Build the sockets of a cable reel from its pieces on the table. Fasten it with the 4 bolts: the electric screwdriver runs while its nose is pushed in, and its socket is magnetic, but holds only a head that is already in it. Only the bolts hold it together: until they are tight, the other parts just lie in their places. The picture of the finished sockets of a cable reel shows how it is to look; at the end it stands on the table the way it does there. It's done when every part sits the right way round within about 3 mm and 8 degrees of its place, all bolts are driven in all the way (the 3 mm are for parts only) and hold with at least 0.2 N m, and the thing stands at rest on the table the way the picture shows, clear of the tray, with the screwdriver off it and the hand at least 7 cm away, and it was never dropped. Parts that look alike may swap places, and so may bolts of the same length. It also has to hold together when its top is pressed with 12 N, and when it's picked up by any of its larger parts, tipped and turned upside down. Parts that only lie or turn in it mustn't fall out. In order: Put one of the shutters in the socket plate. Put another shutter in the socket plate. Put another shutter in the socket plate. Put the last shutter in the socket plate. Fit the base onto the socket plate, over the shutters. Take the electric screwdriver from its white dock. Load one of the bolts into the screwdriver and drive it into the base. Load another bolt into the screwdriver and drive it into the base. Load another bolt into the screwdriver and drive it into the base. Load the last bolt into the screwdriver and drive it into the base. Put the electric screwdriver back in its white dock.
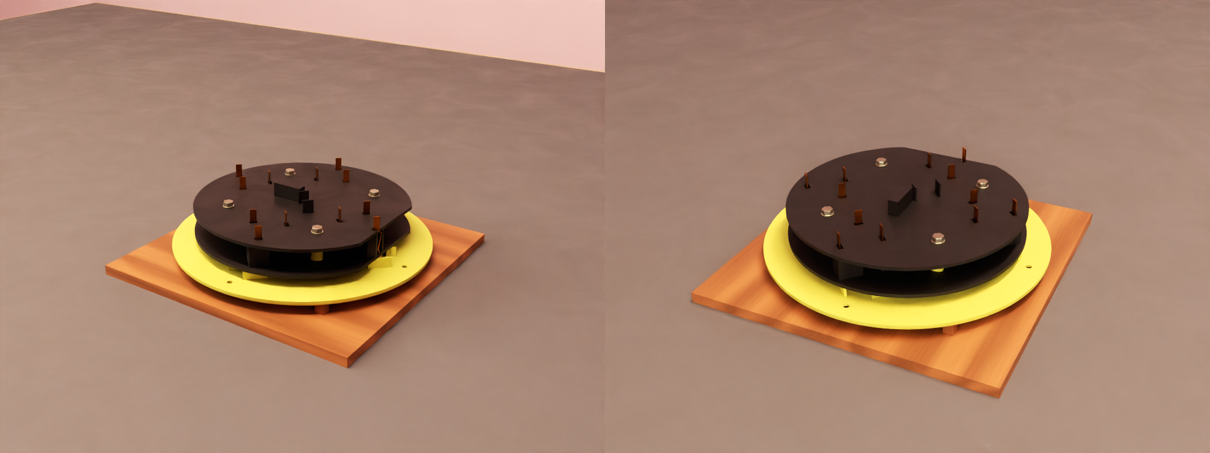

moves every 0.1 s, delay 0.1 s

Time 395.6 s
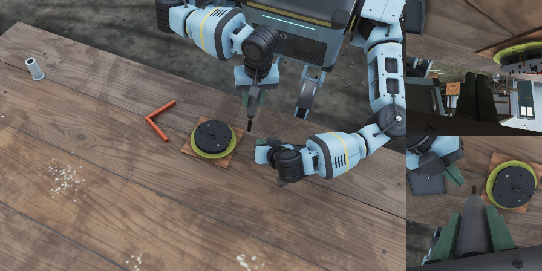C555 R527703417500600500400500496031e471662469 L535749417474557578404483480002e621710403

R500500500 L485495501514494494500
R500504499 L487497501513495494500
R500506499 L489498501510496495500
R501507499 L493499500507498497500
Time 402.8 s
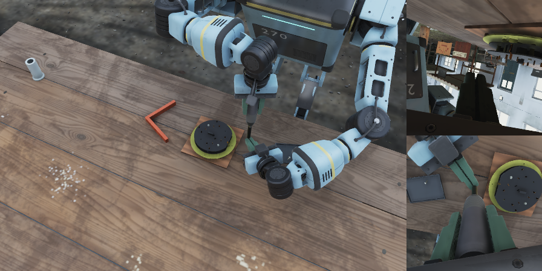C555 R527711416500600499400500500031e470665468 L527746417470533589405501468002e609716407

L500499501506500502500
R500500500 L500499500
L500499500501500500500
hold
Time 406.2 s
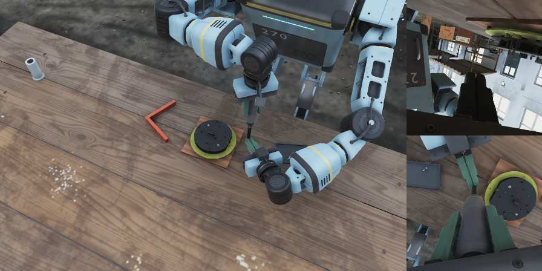C555 R527711416500600500404500472031e470666468 L527746418469523592405501468001e607719409

R500500500501499500500
R500500500501507500500
R500500500500508501500
R500499501500505501500
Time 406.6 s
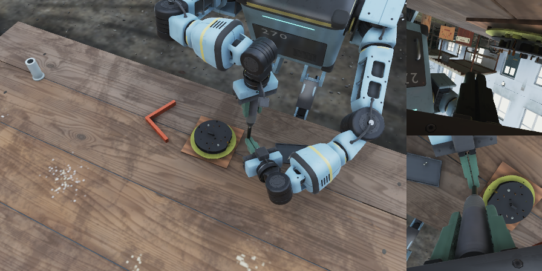C555 R527711416501600500406501467031e470667468 L527746418469523592405502468002e607719409

R499498501
R499498500500501500500
R499498500
R500498500
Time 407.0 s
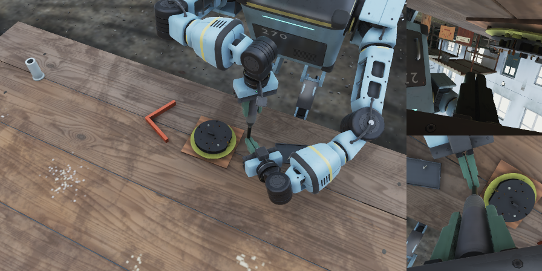C555 R527711416501600500404501471031e470667468 L527746418469523592405501468002e607719409

hold
hold
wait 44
L500501500499500500514
L500501500499500500510
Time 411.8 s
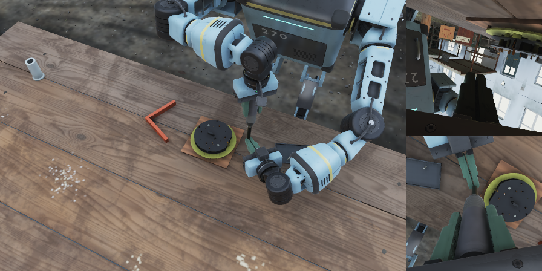C555 R527711416501600500404501471031e470667468 L527746418469522592405501468002e607719409

L500500500500500500500
hold
R500498500 L500499499
R499496500 L500499497
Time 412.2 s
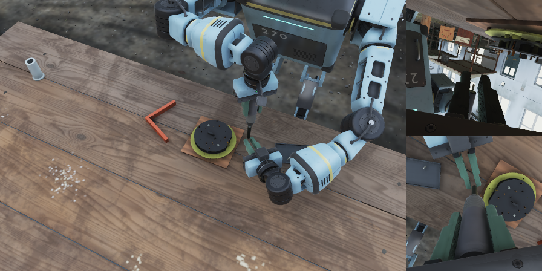C555 R527711416500600500404500471031e470666468 L527746417469523592405501468012e607719409

R496495501500501500500 L499499497499499499500
R489496504500502500500 L495500500497498498500
R480498506500504500500 L488501505494497497500
R468501509500506500500 L479502512490495496500e502492497
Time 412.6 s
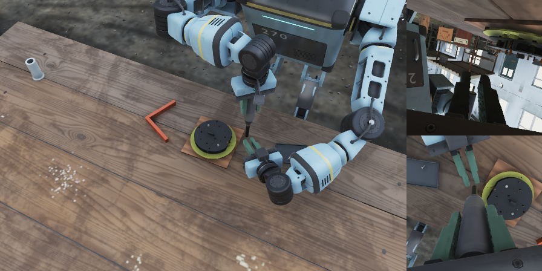C555 R525709417500600500404500473031e469666469 L526746417468525591406502466012e607718408

R459506512500507500500 L472503519488493495500
R453510513500509500500 L468505524486491494500
R452513513501509500500 L467507526486489494488
R455513512501508500500 L470508523488490496500e495491498
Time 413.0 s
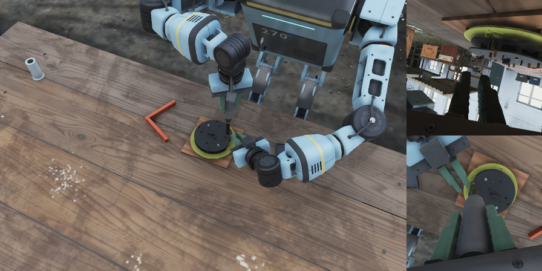C555 R508712421500600500401500483031e456668478 L514748424462543582410503457012e607715407

R462513510500507500500 L476510518490492497500
R471514508500506500500 L484511513493494498500
R481513506500504500500 L490510508496496499500
R491511502 L496508503
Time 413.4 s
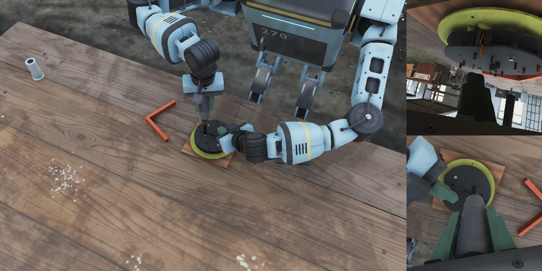C555 R491718426501600500400501494031e447673488 L504752432455557569416500446000e604712407

R497508500 L499506500
R500506500
R500503501e500498501
Le500499500
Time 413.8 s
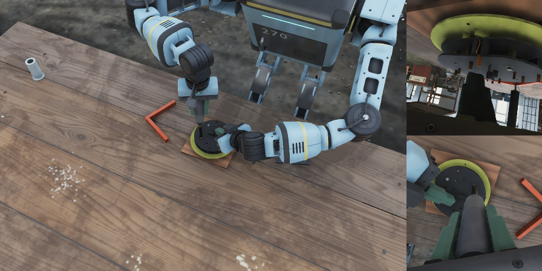C555 R488723426500600500400500496031e445675490 L502755433455558568417500444000e603713408

Re500498500
hold
hold
hold
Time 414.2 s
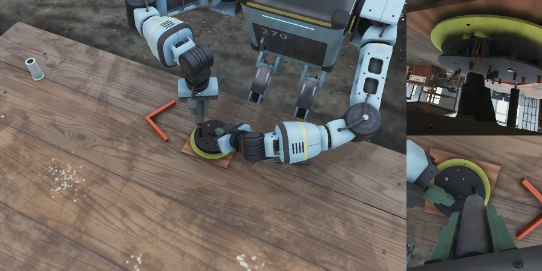C555 R488723426500600500400500496031e445674490 L502755433454558568417500444000e603713407

hold
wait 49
R500500499 L501502500
R500501499 L501503500
R500501499 L500504500
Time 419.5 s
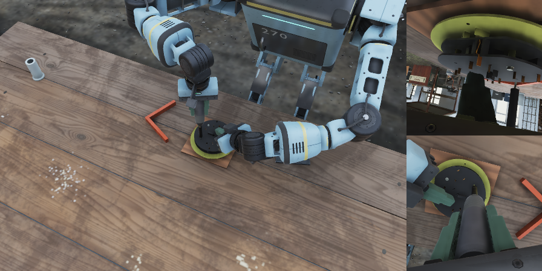C555 R488723426500600500400500496031e445674490 L503755433455558568417500444000e603713408

R500502500 L500505500
R500503500 L500505500
R500502500 L500504500
L501505501500500499500
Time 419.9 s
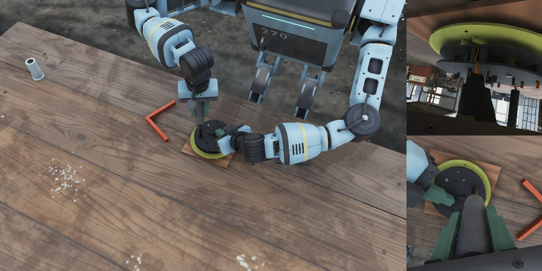C555 R488725426500600500400500496031e445675490 L502756433454558568417500444000e603714408

hold
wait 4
R500500500
R499501500
R499503500
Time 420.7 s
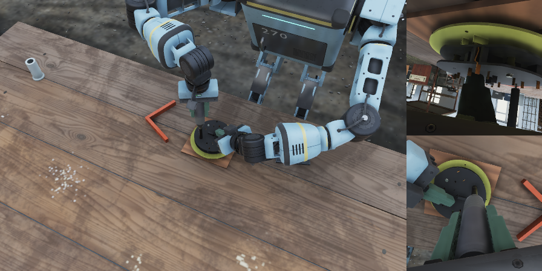C555 R488725426500600500400500496031e445675490 L503756433454557568417500444000e603714408

R500504500
R500505500
R500507500
R499507500 L500506500
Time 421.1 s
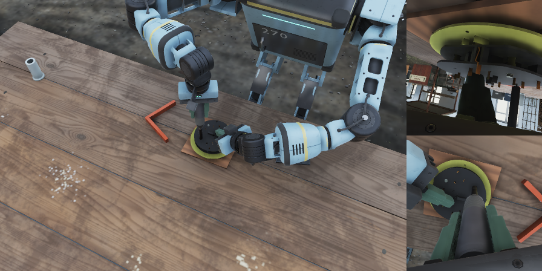C555 R488726426500600500400500496031e445676490 L503756433454557568417500444000e603714408

R499507500
hold
hold
hold
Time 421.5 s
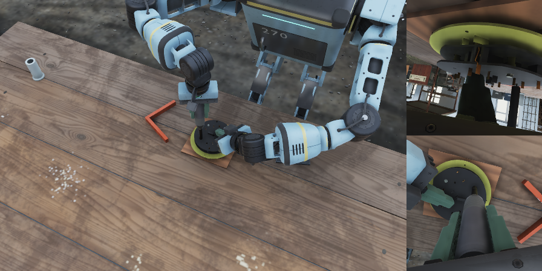C555 R488727426501600500400500496031e445676490 L503756433454557568417500444000e603714408

hold
hold
hold
hold
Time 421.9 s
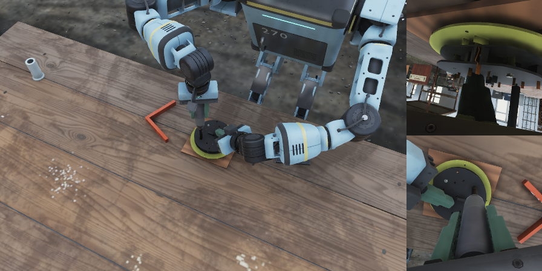C555 R488727426501600500400501496031e445676490 L503756433454557568417500444000e603714408

R499506500
hold
hold
R500506500
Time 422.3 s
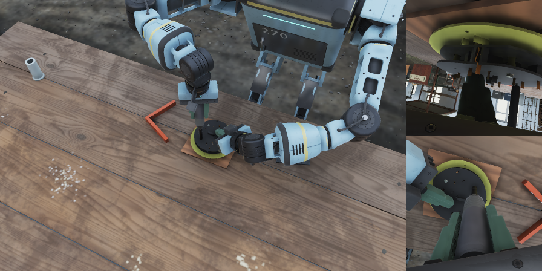C555 R488727426501600500400501496031e445676490 L503756433454557568417500444000e603714408

hold
hold
R499506500
hold
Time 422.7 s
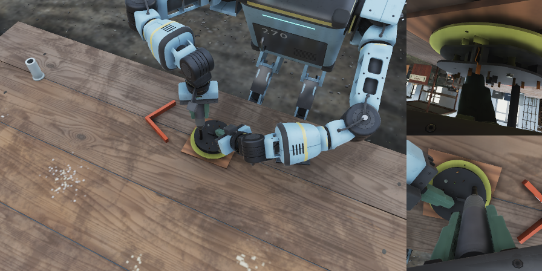C555 R488727426500600500400500496031e445676490 L503756433454557568417500444000e603714408

hold
hold
hold
R499506500
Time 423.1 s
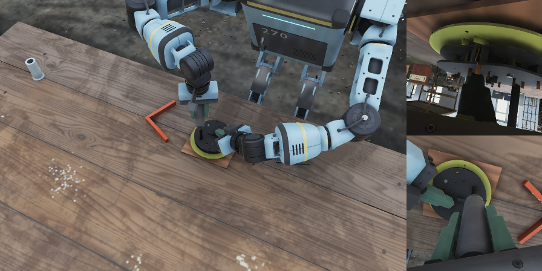C555 R488727426500600500400500495031e445677490 L503756433454557568417500444000e603714408

hold
hold
hold
hold
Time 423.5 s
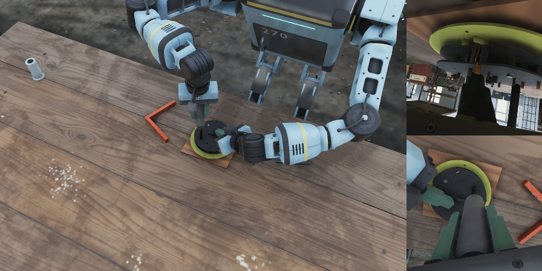C555 R488727426501600500400501495031e445677490 L503756433454557568417500444000e603714408

hold
R499506500
hold
hold
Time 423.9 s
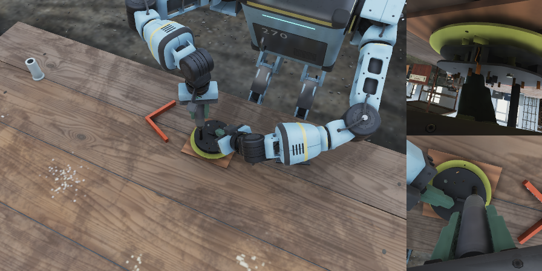C555 R488727426501600500400501495031e445677490 L503756433454557568417500444000e603714408

hold
hold
hold
hold
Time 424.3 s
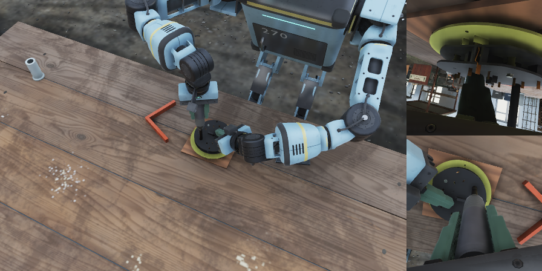C555 R488727426501600500400500495031e445677490 L503756433454557568417500444000e603714408

hold
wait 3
R499503500
R499499500
R499495500
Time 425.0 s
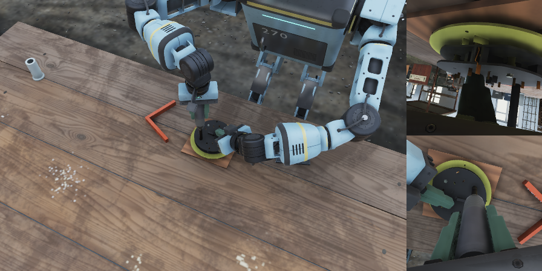C555 R488727426501600500400501495031e445677490 L503756433454557568417500444000e603714408

R499492500
R500487500
R500485500
R500489500
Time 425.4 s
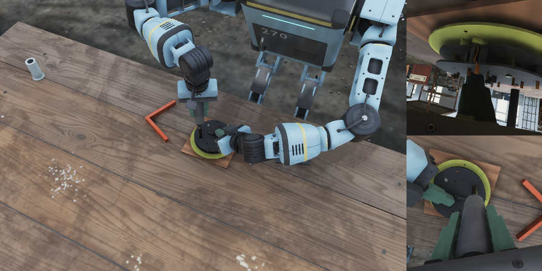C555 R488724426501600500400501496031e445675490 L502756433454557568417500444000e603714408

R500493500
R500496500
hold
hold
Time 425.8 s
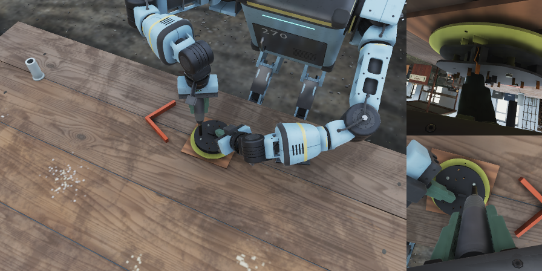C555 R488721426500600500400500496031e445674490 L502756433454557568417500444000e603714408

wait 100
L501504500
L501502500
L501497500
L501489500
L503483500498501501514
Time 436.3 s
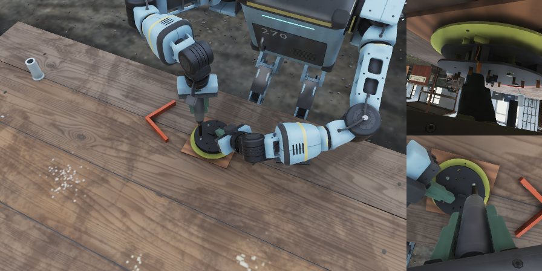C555 R488721426501600500400501496031e445674490 L503755433455558568417500444000e603714408

L507483498495503502512
L511487496492505502500
L516493495489507503500
L520497494486509504500
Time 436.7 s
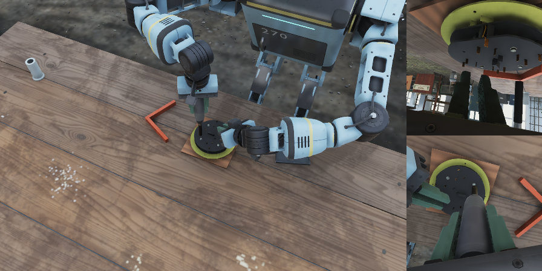C555 R488721426501600500400501496031e445673490 L506749432457563565414493449012e606709405

L522500493485511504500e515486492
L522501492486511504500
L522501492486511503500
R500498500 L523500493486512503500
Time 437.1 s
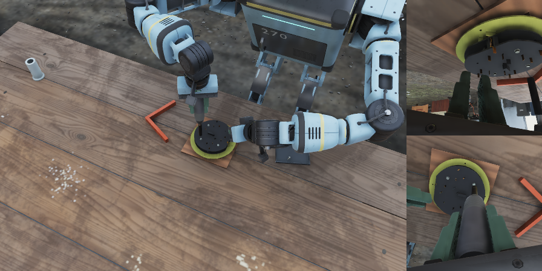C555 R488721426501600500400501496031e445674490 L516749429462574556408478466012e613704402

R500496500 L523501493486513503500
R502492500 L523501492486513502500
R508488498 L522500492486513501500e512486497
R515486496 L522500492487513501500
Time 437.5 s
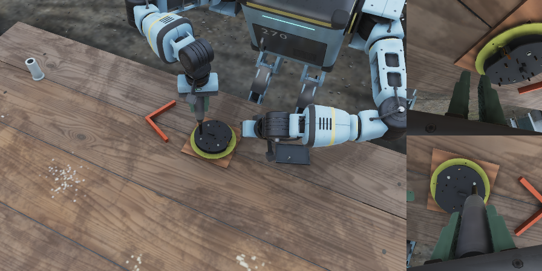C555 R489718426501600500400501496031e445673490 L526749425469584545405470490012e620700400

R524484493 L523502492488514501500
R532484491 L524503492488514500500
R539483489 L523503493487514500500
R543484489 L523504493488515499500
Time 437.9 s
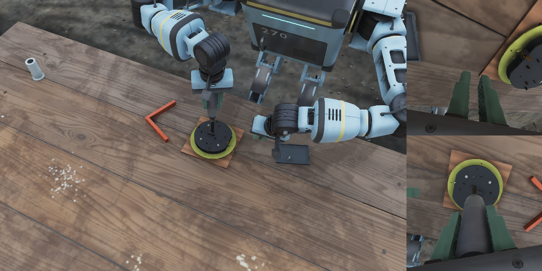C555 R500712423500600500400500496031e451669484 L536750422476591534406470516012e625695399

R544484489e529485476 L523505492488515499500e510490499
R541485489 L523505492489515499500
R536487490 L523505492489515498500
R529489492 L523505492489515497500
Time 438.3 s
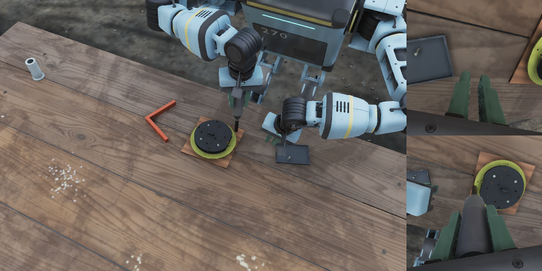C555 R519705418500600500400500496031e463663474 L547752419484596522412476542012e631691399

R519493495 L522505492489515496500
R510496498 L522504492490515496500
L521504493491515496500
R501498500 L520506493492514496500
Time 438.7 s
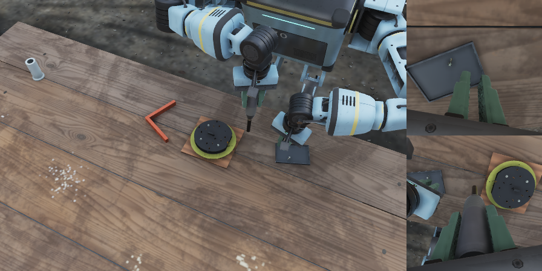C555 R526703417500600500400500496031e471661469 L557754415493599509424489564012e635689399

L517510494493512496500e505496500
L512513496495508497500
L506515498497504498500
L503515499499502499500
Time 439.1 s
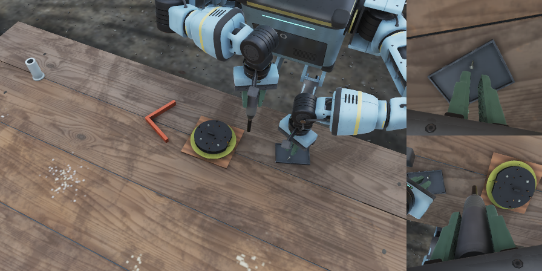C555 R526703417500600500400500496031e471661469 L563759413499600500435499576012e638688399

L501511500
L501506500
hold
hold
